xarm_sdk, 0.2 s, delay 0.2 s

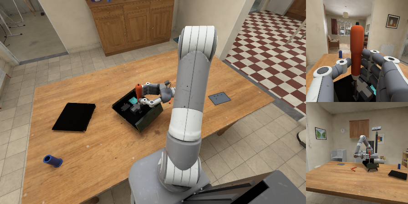R 457 -14 232, 25 97 3, 97 -25 2, 23, tips 0 -26 175, 30 20 177, 0 20 178, -30 20 178. Base. Camera 8 125 775, 56 -26 -79, -42 -91 0
arm.set_servo_cartesian([456.9, -14.3, 231.8, 27.7, -88.1, -132.0])
arm.set_gripper_position(128)
arm.move_thumb(0.0, -26.3, 175.3)
arm.move_index(30.3, 20.1, 177.4)
arm.move_middle(0.0, 20.0, 177.7)
arm.move_ring(-30.3, 20.5, 177.8)
base.move(0.0, 0.0, 0.0)

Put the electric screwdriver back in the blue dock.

arm.set_servo_cartesian([457.0, -14.3, 234.7, 26.1, -87.9, -130.4])
arm.set_gripper_position(47)
arm.move_thumb(0.0, -4.2, 167.2)
arm.move_index(30.3, 9.4, 173.8)
arm.move_middle(0.0, 6.9, 172.6)
arm.move_ring(-30.3, 7.6, 172.8)
